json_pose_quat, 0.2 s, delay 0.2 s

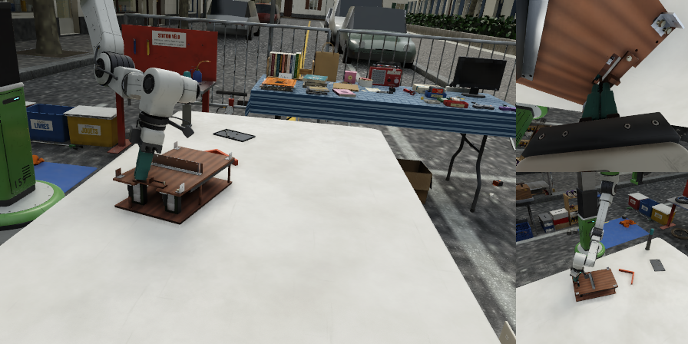R 666 -457 860, -20 -12 -97, 50 -86 0, 6. Base. Camera 1058 -1394 1266, -10 93 -36, 99 13 7
{"arm": {"position": [0.666, -0.457, 0.860], "rotation": [0.031, 0.958, 0.260, -0.115], "gripper": 0.006}, "base": [0.000, 0.000, 0.000]}

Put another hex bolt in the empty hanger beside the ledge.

{"arm": {"gripper": 0.021}}
